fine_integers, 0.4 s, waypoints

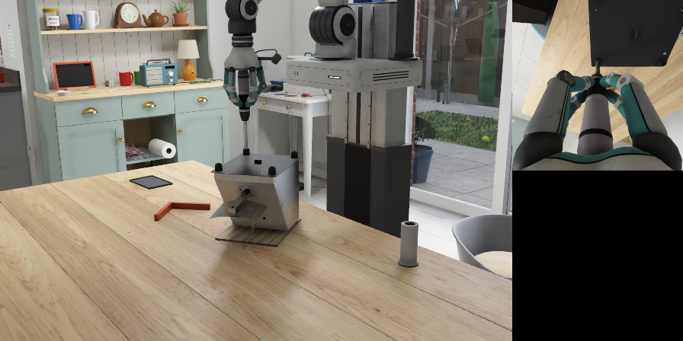R 423 46 343, 0 -1 -100, 95 -32 0, 25, tips 0 -22 146, 19 -7 147, 12 16 146, -12 16 146, -20 -7 147. Base. Camera 1339 1481 571, -54 -81 -24, -83 56 -2
42276,4624,34297,25448,18349,-127,2476,0,-2151,14588,1923,-672,14703,1183,1568,14596,-1198,1600,14646,-2016,-697,14679,0,0,0

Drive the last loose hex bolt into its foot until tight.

42482,4539,34218,25388,18483,-93,1036,-300,-238,13390,-776,39,13002,-224,-221,13204,297,-802,12845,879,210,12676,-18,-2,-1
